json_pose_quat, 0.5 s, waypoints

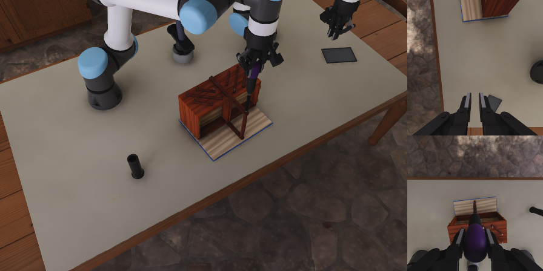R 541 -17 399, 0 0 -100, 0 -100 0, 34. L 477 392 322, 0 1 -100, -100 0 0, 14. Camera 1093 -509 1119, -48 27 -83, 49 87 0
{"right": {"position": [0.541, -0.017, 0.399], "rotation": [0.002, 1.000, 0.001, -0.001], "gripper": 0.034}, "left": {"position": [0.477, 0.392, 0.322], "rotation": [0.001, -0.706, 0.708, 0.004], "gripper": 0.014}}

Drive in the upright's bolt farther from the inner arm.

{"right": {"position": [0.541, -0.017, 0.388], "rotation": [0.001, 1.000, 0.001, -0.002], "gripper": 0.025}}
